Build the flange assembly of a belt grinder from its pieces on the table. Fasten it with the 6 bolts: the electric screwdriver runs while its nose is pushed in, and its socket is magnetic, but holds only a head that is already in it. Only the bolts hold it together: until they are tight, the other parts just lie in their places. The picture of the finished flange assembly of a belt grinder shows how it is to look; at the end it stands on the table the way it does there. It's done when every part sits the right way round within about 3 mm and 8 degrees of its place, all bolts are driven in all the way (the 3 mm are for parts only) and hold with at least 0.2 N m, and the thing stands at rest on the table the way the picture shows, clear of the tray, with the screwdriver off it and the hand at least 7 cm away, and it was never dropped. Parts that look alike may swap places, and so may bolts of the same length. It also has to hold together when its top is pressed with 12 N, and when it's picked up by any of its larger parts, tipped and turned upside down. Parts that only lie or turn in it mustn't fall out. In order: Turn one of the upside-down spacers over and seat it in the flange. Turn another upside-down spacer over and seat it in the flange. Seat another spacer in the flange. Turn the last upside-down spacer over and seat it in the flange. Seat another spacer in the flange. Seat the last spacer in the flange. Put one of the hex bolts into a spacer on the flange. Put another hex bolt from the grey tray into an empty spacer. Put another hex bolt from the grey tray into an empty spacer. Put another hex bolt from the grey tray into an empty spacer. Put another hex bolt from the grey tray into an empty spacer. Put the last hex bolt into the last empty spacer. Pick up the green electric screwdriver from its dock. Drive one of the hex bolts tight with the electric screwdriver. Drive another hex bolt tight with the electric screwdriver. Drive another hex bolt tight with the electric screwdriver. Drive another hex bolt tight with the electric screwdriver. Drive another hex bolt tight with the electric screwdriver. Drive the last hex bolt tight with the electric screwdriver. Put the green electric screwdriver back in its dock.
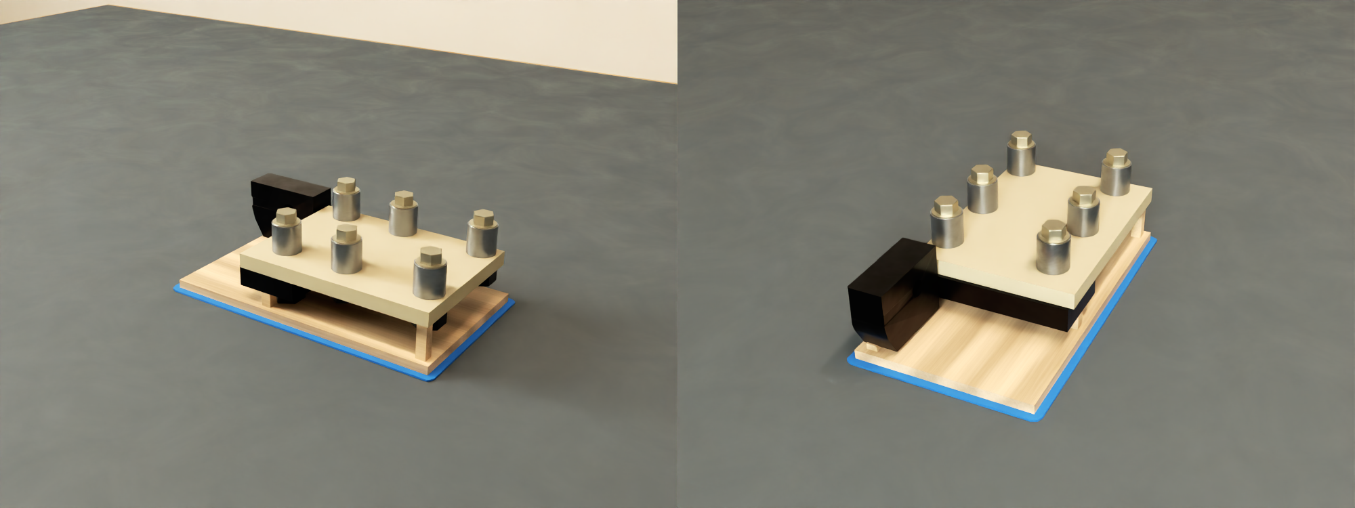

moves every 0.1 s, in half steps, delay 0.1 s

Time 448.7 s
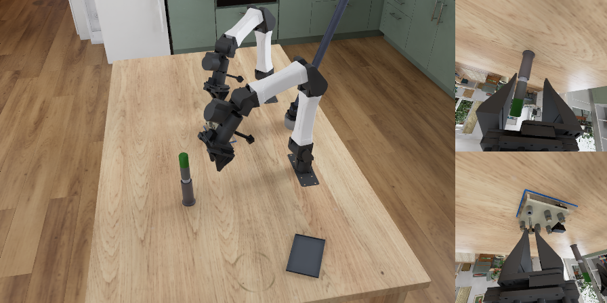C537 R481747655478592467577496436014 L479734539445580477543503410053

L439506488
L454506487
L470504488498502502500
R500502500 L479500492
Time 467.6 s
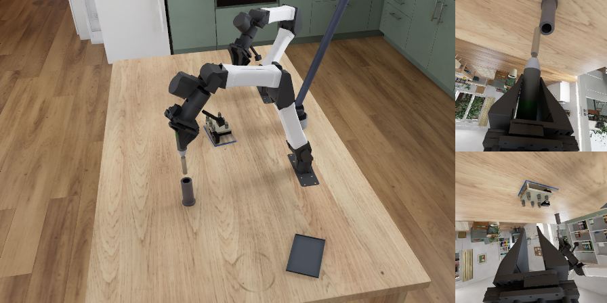C537 R500721679459567439581497442023 L454709538440578482533504406032

L490470614516536511500
L496466613516536511500
L504462615518538512500
L510458616518538514500
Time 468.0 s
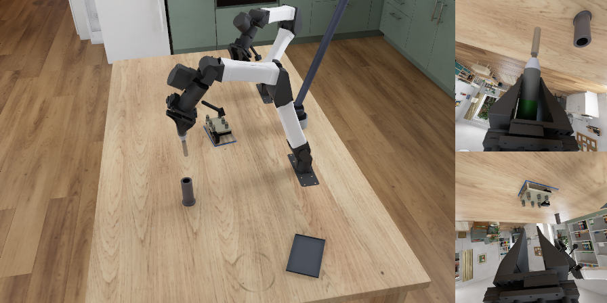C537 R500721679459567439581497442023 L453709562440579509508518402032

L517456613520536514500
L523458612520536512500
L529460612520538510500
L535460613521538508500
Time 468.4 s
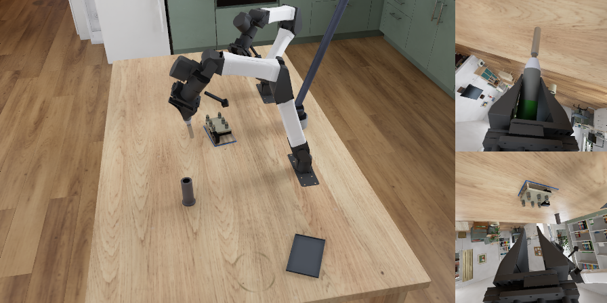C537 R500721679459567439581497442023 L456706580443577530489529405032

L542460610523538507500
L549456605523536507500
L549456595523534507500
L547456582521530506500
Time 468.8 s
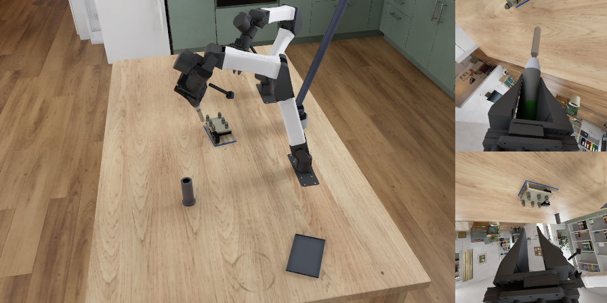C537 R500721679459567439581497442023 L463704600454573551469541414032

L540460567517526505500
L533464551515520507500
L525466538513516509500
L517468526
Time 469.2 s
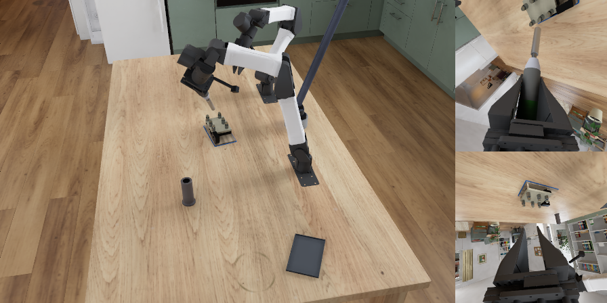C537 R500721679459567439581497442023 L470702612464569563458549424032

L511470518
L509470514509506508500
hold
hold
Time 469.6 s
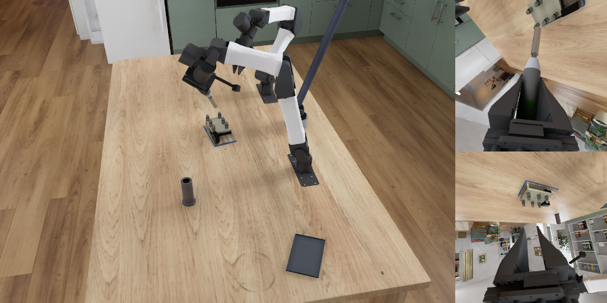C537 R500721679459567439581497442023 L471701614466568565456550426032

hold
L504470511
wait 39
L507474516504508513500
L510482522497512518500
L520490534491518525500
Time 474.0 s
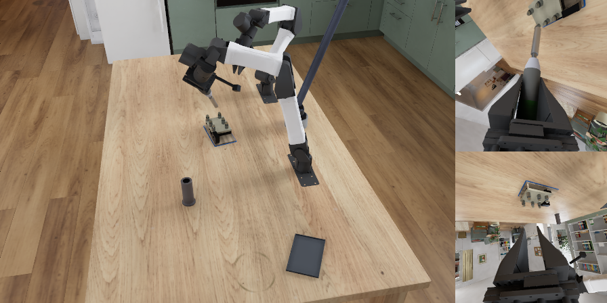C537 R500721679459567439581497442023 L472701614467568566455550426032

L528496544486522528500
L533496549484526530500
L533496551484528531500
L531496551486528532500
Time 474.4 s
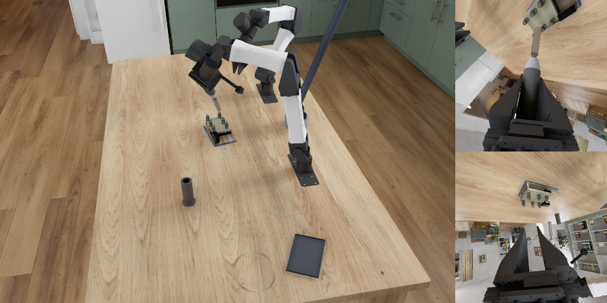C537 R500721679459567439581497442023 L477706622468573561439533428032

L531496553487528534500
L530496555487528534500
L528496554487528534500
L523496549492526533500
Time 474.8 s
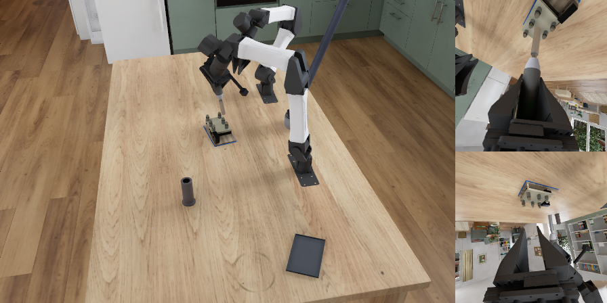C537 R500721679459567439581497442023 L483710630468576557425516436032

L518500542494522529500
L510504531499514524500
L500506520
L495500515508504514500
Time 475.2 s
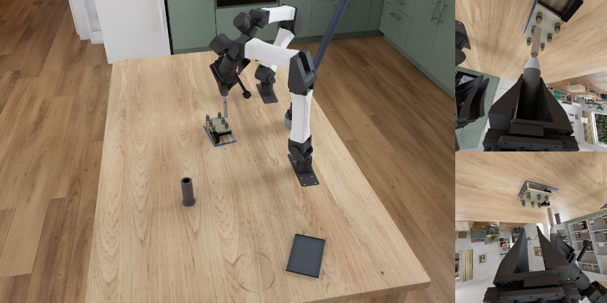C537 R500721679459567439581497442023 L488716636467577554415501447032

L492488511
L492478511
hold
hold
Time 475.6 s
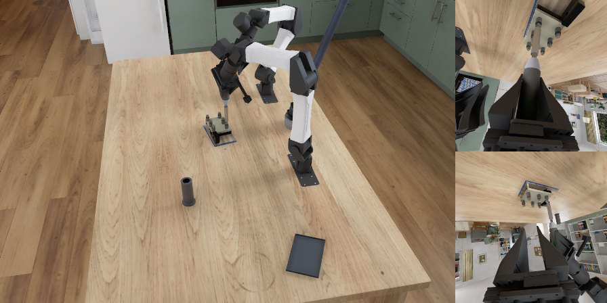C537 R500721679459567439581497442023 L489720637467578554415500447032

hold
L490470510
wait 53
L488474512
L487478514508502512500
L487482514
L485482513
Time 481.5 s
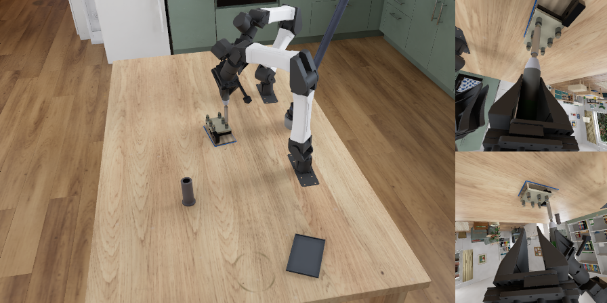C537 R500721679459567439581497442023 L489720637467577554415500447032

L488484512
hold
L489484512
L488482512
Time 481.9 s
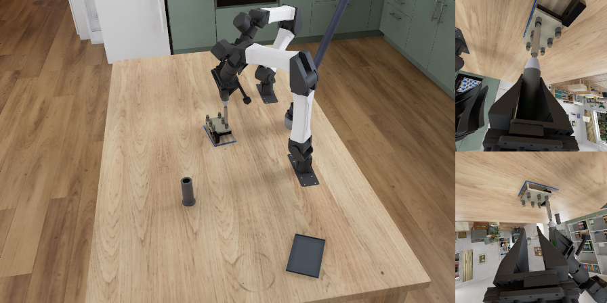C537 R500721679459567439581497442023 L489721637467577554415500447032

hold
hold
hold
hold
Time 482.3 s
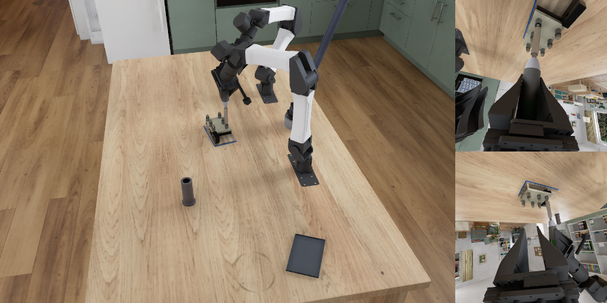C537 R500721679459567439581497442023 L488722637467577554415500447032

hold
hold
hold
hold
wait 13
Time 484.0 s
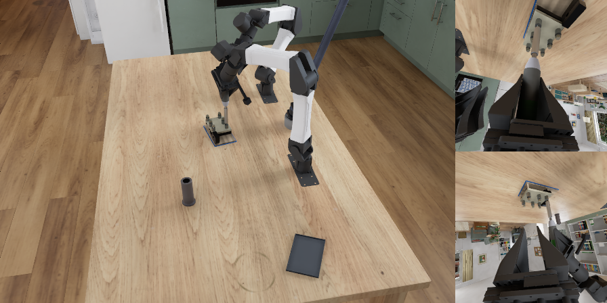C537 R500721679459567439581497442023 L488722637467577554415500447032

hold
hold
hold
hold
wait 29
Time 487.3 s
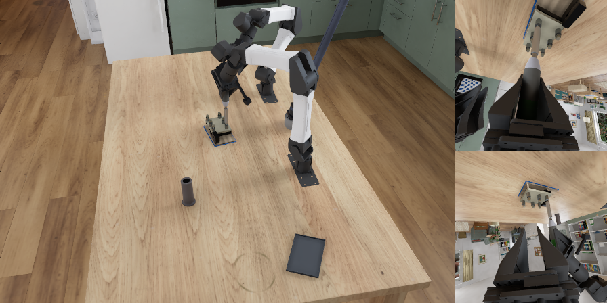C537 R500721679459567439581497442023 L488722637467577554415500447032

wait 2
L490478510506502509500
L490480508
L488480510
L487478514508504512500
L485478513
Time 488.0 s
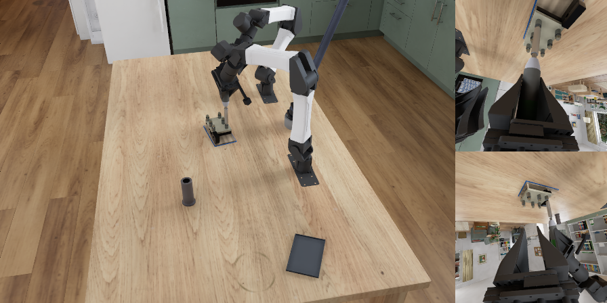C537 R500721679459567439581497442023 L489722637467578554415500448032

hold
L487482514
hold
L487484514
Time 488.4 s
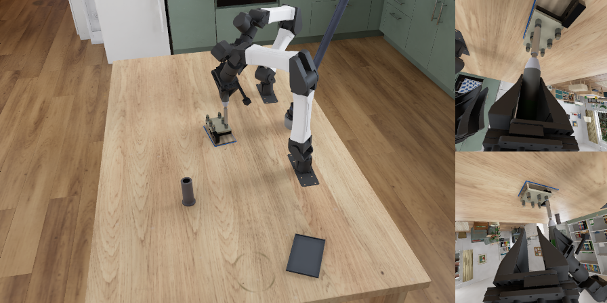C537 R500721679459567439581497442023 L488723637467577554415499448032

L488486512506502509500
L496506499500500500500
L505528487492498490500
L521550478485498481500
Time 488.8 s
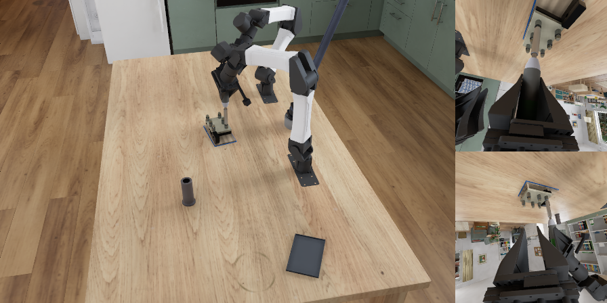C537 R500721679459567439581497442023 L488723637467578553415499448032

L533570466477498473500
L541584457472496468500
L548590452470496464500
L548590450470496464500
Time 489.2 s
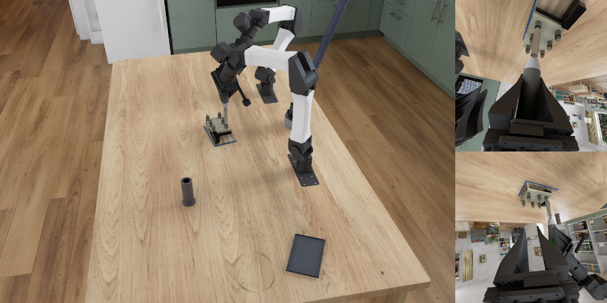C537 R500721679459567439581497442023 L488725637467579553415500448032

hold
L550588451
hold
L550590451
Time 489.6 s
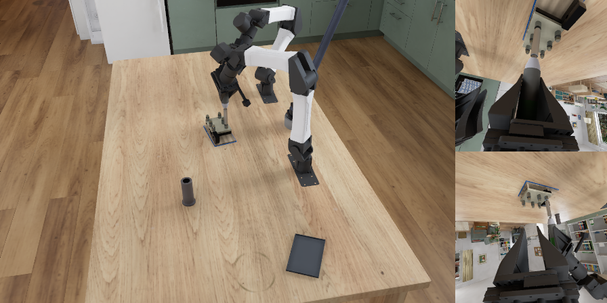C537 R500721679459568439581497442023 L488725636468578553415500448032

hold
hold
hold
L548590450
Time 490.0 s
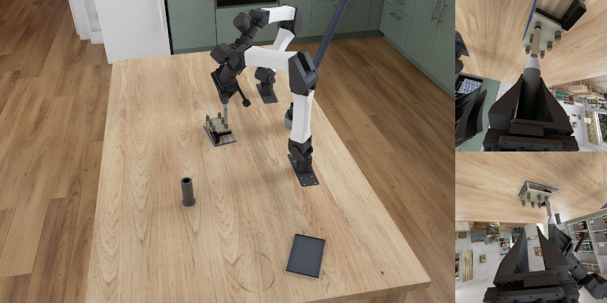C537 R500721679459568439581497442023 L488725636468578553415500448032

hold
hold
hold
L550590451
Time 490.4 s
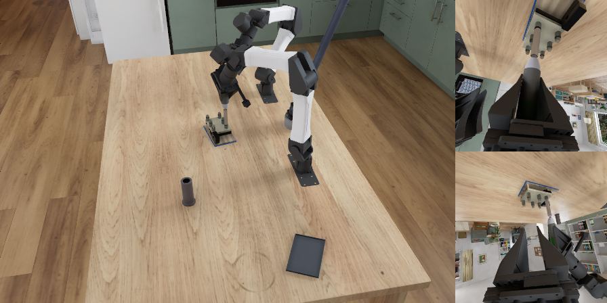C537 R500721679459568439581497442023 L488725636468578553415500448032

hold
hold
L548590450
hold
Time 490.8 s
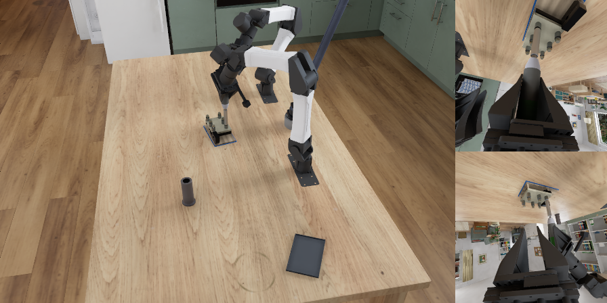C537 R500721679459568439581497442023 L488726636468578553415500448032

hold
hold
hold
L550588451
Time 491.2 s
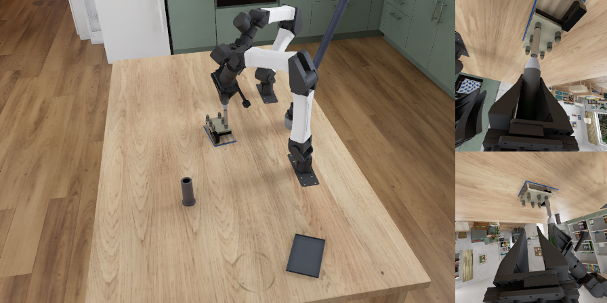C537 R500721679459568439581497442023 L488726636468578553415500448032

hold
hold
hold
hold
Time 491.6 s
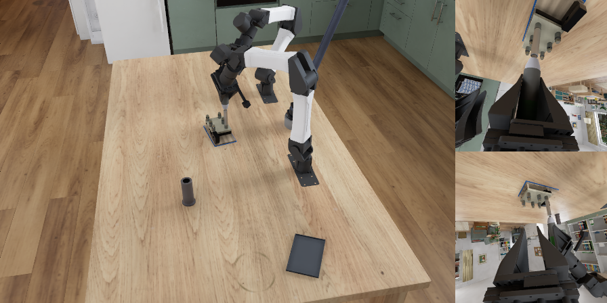C537 R500721679459568439581497442023 L488726636468578553415500448032

hold
hold
hold
hold
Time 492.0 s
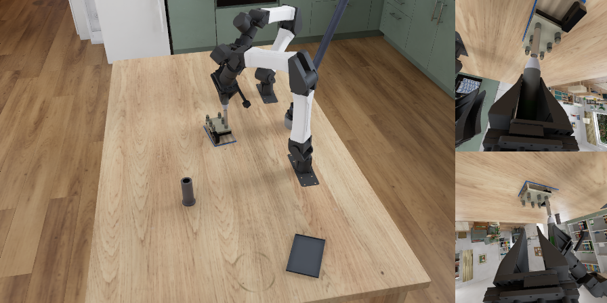C537 R500721679459568439581497442023 L488726636468578553415501447032

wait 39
L550584453
L543572459473498470500
L535554466478498477500
L525536474485498483500
L518518481490498490500
L511498494496500497500
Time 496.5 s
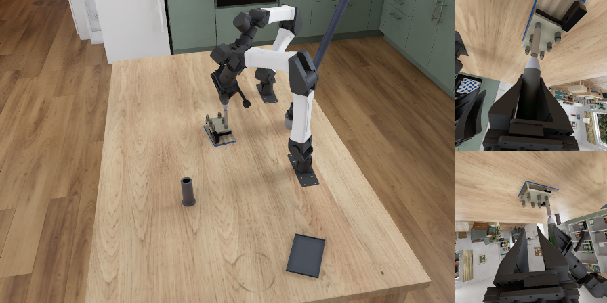C537 R500721679459568439581497442023 L488725637467578553415501447032

L499476504503500507500
L492468509504500509500
L488464512506502509500
L485460513508502510500
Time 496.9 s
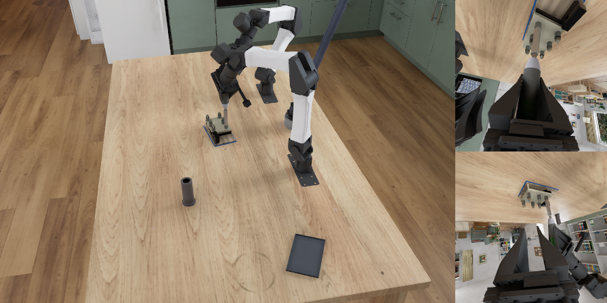C537 R500721679459568439581497442023 L488725637467578554415500447032

L487456514
L489454512
L490452510
L492452511508502510500
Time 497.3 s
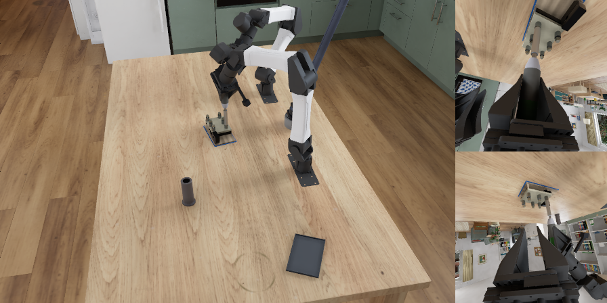C537 R500721679459568439581497442023 L488724637467578553415500447032

L491458506
L492460509506500509500
L492462509
L488462508
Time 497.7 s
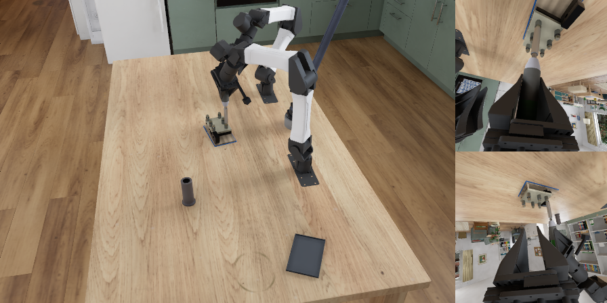C537 R500721679459568439581497442023 L488722636467578553415500447032

L488466510
hold
hold
hold
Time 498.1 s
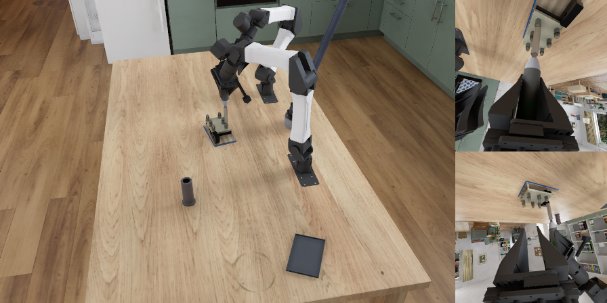C537 R500721679459568439581497442023 L488720636467578553415500447032

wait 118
L489470512509500508500
L486456522507494507500
L479444535507488507500
L472446552510480510500
